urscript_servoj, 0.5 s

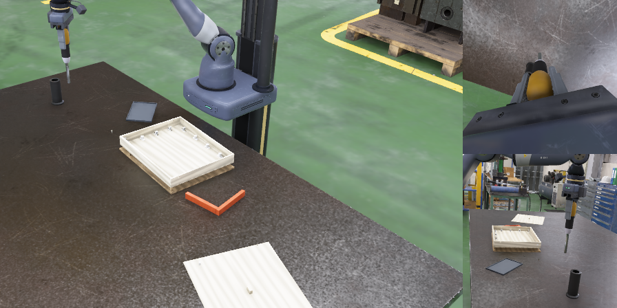R joints 21 47 36 0 97 -155, 605 -212 281, 0 0 -100, 73 68 0, 36. Torso joints 430. Base. Camera 1514 1558 1062, -60 -59 -54, -73 68 5
servoj([0.3736, 0.8234, 0.6270, 0.0059, 1.6897, -2.6968])
rq_move(172)
set_torso([0.430])
set_base([0.000, 0.000, 0.0000])

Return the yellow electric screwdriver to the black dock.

servoj([0.3778, 0.8359, 0.6256, 0.0051, 1.6804, -2.6957])
rq_move(255)
set_base([0.000, 0.000, -0.0002])
